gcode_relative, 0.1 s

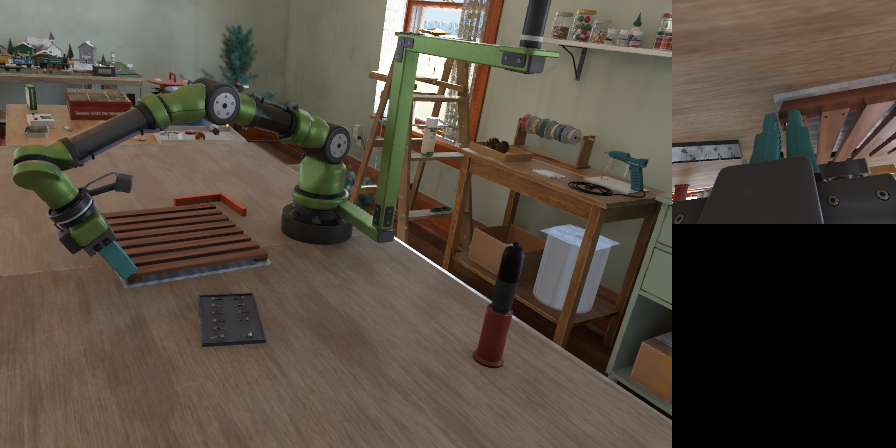R 453 150 39, -54 -4 -84, 6 -100 0, 10. Camera 584 1042 476, -49 -80 -36, -87 48 11

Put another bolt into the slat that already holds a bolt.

G91 G1 X0.0 Y0.0 Z2.0
